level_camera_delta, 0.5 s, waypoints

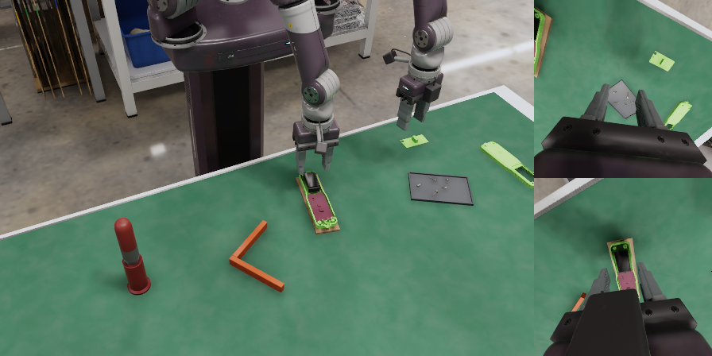R 117 842 915, 0 100 1, 98 -1 22, 52. L 351 766 998, 0 100 0, 81 0 58, 47. Base. Camera 1682, 1 69 72, 100 -1 0

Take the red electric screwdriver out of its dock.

R500498501500500500500 L501500500 B500498500
